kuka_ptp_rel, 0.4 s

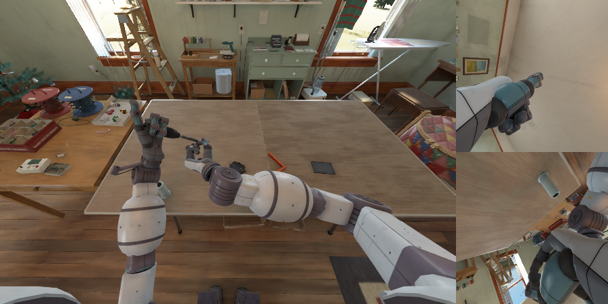R joints 55 30 -73 130 -17 -58 -62, 584 117 1059, 98 10 16, 0 84 -55, 0, tips 25 51 133, 28 66 135, 9 55 82. L joints 13 5 8 117 147 -55 2, 497 181 1220, -29 -65 70, -91 -5 -42, 0, tips 87 -116 98, 31 -45 91, 7 -42 81. Torso joints 522. Base. Head 0 50. Camera 162 0 1491, 64 0 -77, 0 -100 0

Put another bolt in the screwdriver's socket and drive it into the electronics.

R: PTP_REL {A1 -0.42, A2 0.78, A3 0.11, A4 -0.27, A5 -0.37, A6 1.07, A7 0.38}
